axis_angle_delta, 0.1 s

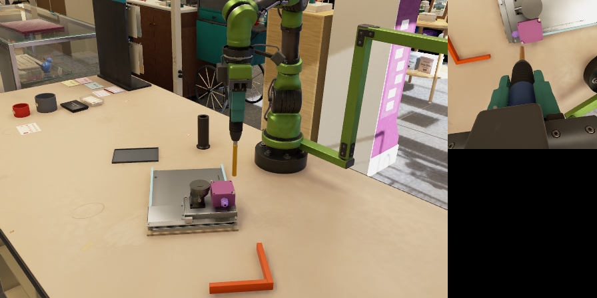R 339 139 294, 0 0 -100, -58 -82 0, 32. Camera 991 820 658, -60 -67 -44, -75 66 2

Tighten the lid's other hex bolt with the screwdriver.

position: 0.1 -0.3 0.7; rotation: 0.00 0.00 1.00 1.5; gripper: 2.2
